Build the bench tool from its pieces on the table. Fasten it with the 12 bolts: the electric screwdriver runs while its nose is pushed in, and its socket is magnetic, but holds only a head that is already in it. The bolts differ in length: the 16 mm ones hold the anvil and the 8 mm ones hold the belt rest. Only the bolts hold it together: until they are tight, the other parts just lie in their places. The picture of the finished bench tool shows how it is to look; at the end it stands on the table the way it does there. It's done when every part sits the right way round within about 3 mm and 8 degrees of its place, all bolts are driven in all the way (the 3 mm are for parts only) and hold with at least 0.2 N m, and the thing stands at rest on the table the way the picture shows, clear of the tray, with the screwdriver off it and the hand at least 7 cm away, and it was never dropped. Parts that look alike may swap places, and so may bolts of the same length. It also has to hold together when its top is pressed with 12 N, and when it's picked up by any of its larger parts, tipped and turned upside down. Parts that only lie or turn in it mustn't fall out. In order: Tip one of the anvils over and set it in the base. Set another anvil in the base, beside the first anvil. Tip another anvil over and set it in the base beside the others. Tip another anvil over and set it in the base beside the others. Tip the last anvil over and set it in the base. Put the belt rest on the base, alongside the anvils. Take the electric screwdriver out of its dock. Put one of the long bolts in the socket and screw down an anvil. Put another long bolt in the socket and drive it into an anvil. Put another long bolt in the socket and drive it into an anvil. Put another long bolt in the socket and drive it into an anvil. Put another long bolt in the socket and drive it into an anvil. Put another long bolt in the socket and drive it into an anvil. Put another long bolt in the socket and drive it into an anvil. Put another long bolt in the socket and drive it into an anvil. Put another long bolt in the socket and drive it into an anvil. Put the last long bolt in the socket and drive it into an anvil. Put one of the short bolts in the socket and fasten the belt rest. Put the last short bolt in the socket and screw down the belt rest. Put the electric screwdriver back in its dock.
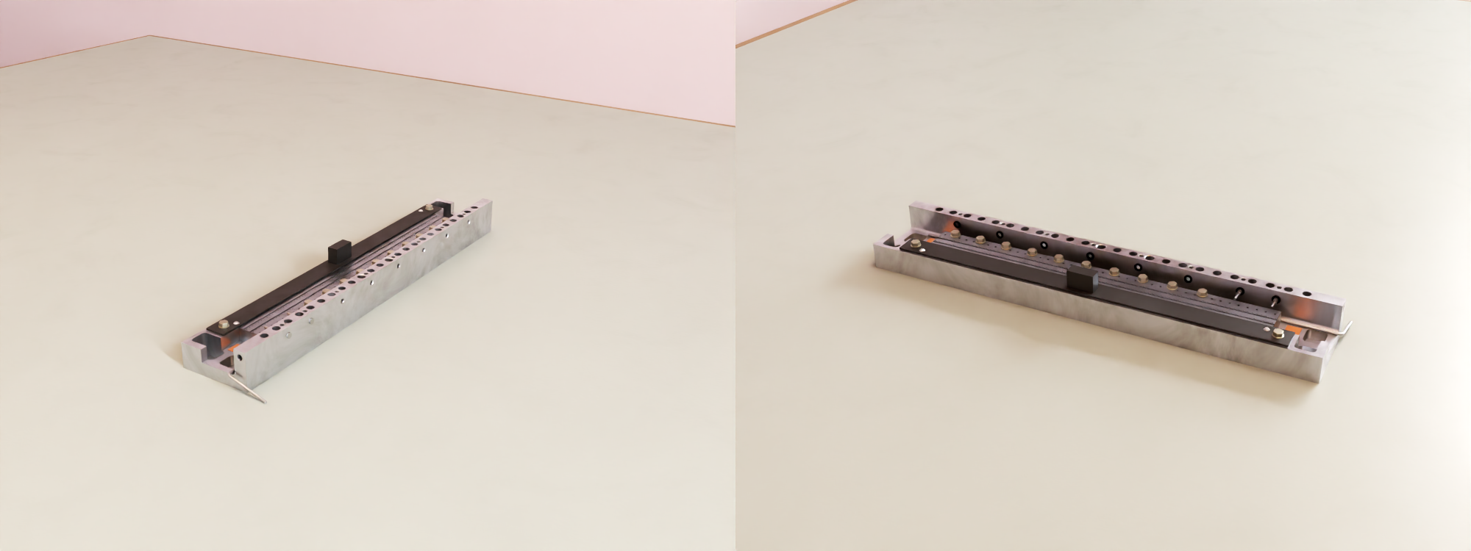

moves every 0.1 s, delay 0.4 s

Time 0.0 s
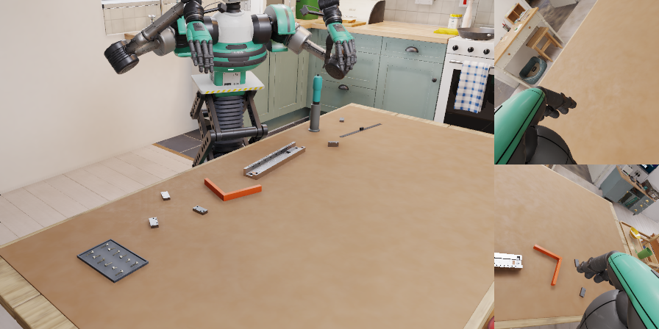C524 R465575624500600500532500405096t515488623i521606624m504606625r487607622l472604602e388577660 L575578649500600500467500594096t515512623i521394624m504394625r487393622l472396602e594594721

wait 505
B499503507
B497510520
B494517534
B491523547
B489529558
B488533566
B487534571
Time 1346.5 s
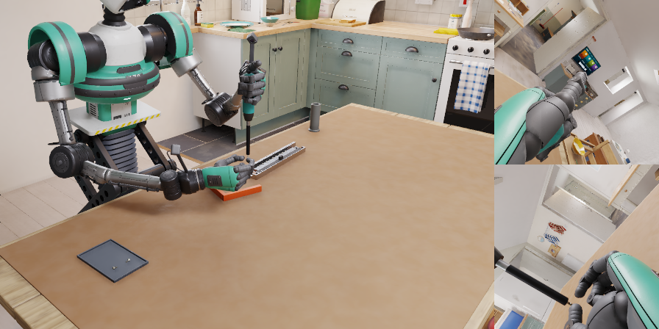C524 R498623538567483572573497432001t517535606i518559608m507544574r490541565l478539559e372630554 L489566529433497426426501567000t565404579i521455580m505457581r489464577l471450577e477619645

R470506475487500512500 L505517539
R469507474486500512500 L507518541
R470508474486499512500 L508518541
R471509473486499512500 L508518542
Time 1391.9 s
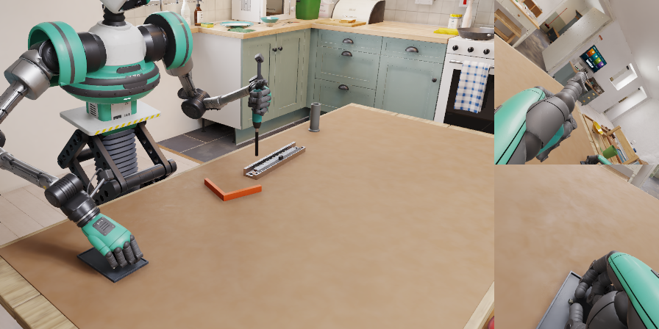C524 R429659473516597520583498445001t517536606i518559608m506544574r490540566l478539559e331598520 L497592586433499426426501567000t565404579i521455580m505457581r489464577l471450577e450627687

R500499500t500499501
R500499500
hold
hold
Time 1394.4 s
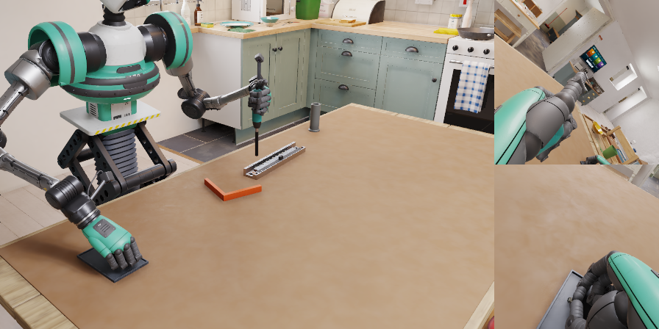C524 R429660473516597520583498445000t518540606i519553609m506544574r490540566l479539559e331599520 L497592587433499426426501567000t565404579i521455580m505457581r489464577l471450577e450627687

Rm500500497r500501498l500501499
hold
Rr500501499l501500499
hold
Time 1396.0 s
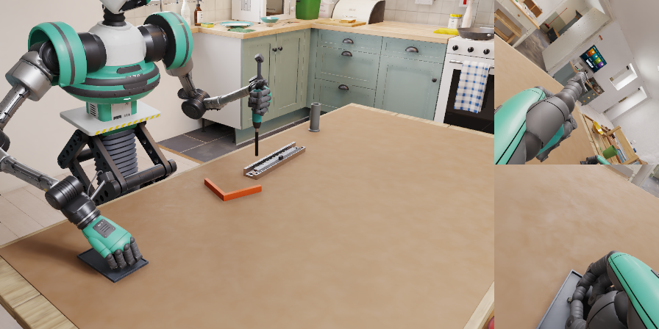C524 R429660473516597520583498445000t518539606i519552608m506544568r490541561l479540555e332602522 L497592587433499426426501567000t565404579i521455580m505457581r489464577l471450577e450627687

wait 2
Rt501505497i501495497
Rt502511494i502490494
Rt503516490i503485490m500500498r500501498l500501499
Rt503517489i504484489m500500497r500500497l500501498
Rm500500497r500501497
Ri504485489m500500497l500501498
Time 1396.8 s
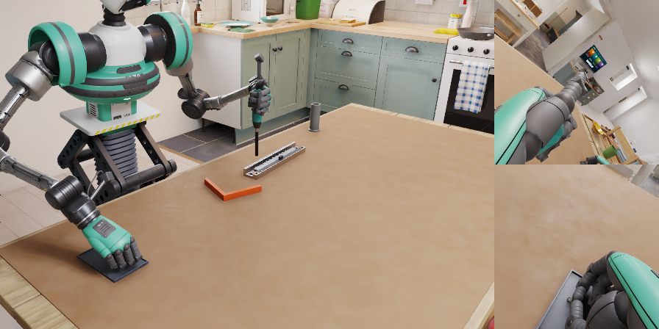C524 R429660473516597520583498445000t518539606i519552608m506544568r490541561l479540555e332602522 L497592587433499426426501567000t565404579i521455580m505457581r489464577l471450577e450627687

Rm500501498r499501498l500501498
Rm500501498
hold
Rr500501499
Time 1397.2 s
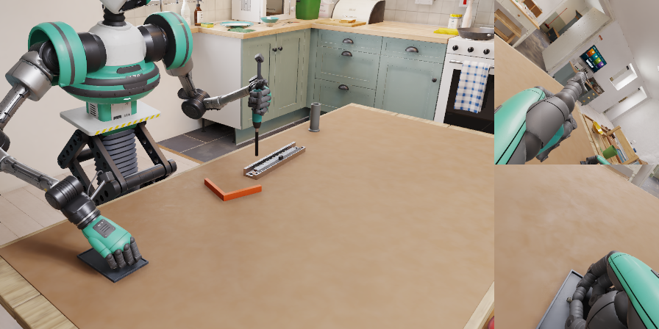C524 R429660473516597520583498445000t518539606i519552608m506544564r490542557l479541552e332602522 L497592587433499426426501567000t565404579i521455580m505457581r489464577l471450577e450627687

hold
Re501503503
hold
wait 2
R500500500
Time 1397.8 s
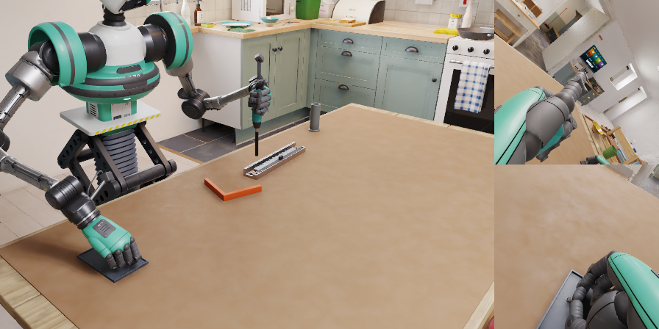C524 R429660473516597520583498445000t518539606i519552608m506545563r490543556l478542551e332602522 L497591587433499426426501567000t565404579i521455580m505457581r489464577l471450577e450627687

R500497500
R500493500
R500489500
R500488500
R500488500t503517488
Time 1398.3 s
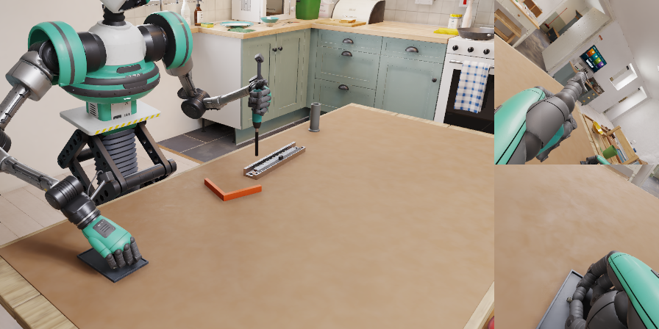C524 R429660473516597520583498445000t518539606i519552608m506545563r490543556l478542551e332602522 L497592586433499426426501567000t565404579i521455580m505457581r489464577l471450577e450627687

R500491499
R500496499
R500499500
hold
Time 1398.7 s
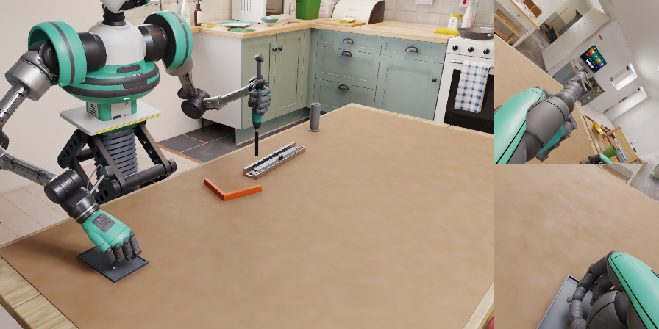C524 R429655473516597520583498445000t518539606i519552608m506545563r490543556l478542551e331601522 L497592586433499426426501567000t565404579i521455580m505457581r489464577l471450577e450627687

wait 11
R500501500t503518488
R500504500
R500507501
R500507501
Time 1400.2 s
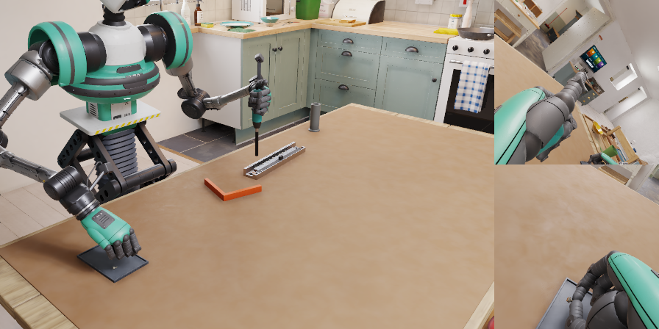C524 R430654473516597520583498445000t518539606i519552608m506545563r490543556l478542551e331600521 L497592586433499426426501567000t565404579i521455580m505457581r489464577l471450577e450626687

R500507501
R500506501
R500506500
R499505500
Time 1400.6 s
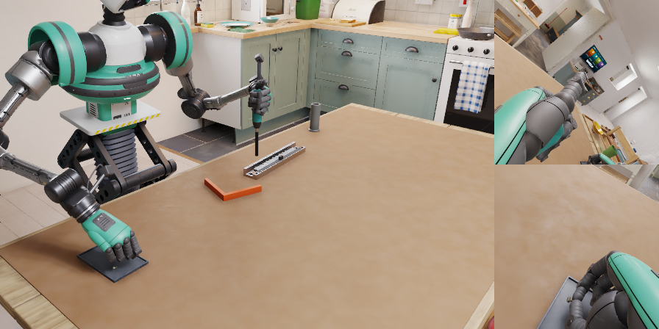C524 R430657473516597520583498445000t518540606i519552608m506545563r490543556l478542551e331601522 L497592586433499426426501567000t565404579i521455580m505457581r489464577l471450577e450626687

R499503500
hold
hold
hold
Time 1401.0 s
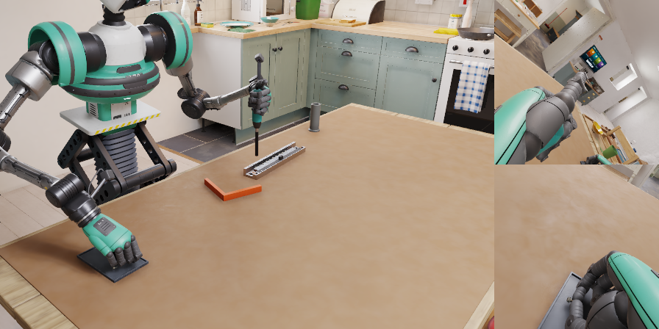C524 R430659473516597520583498445000t518540606i519552608m506545563r490543556l478542551e332602522 L497592586433499426426501567000t565404579i521455580m505457581r489464577l471450577e450626687

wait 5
Rt502512493i502490494
Rt500503499i500497499
Rt500499500i500501500
Rt500498500i500502500
Rt500497500i500503500
Rt500495500i499507500m500499503r500498502l500499502
